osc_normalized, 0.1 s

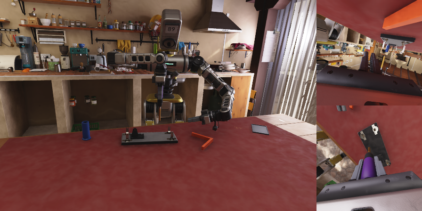R 443 -70 1007, 0 0 -100, 99 -13 0, 30. L 397 121 852, -33 -89 -31, 94 -34 0, 8. Base. Camera 1499 -140 1274, -96 6 -29, 5 100 3

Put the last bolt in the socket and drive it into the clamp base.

[0.052, -0.125, -0.009, 0.003, -0.001, 0.150, 1.00, 0.000, 0.000, 0.000, 0.000, 0.000, 0.000, 0.84, 0.000, 0.000, 0.000]
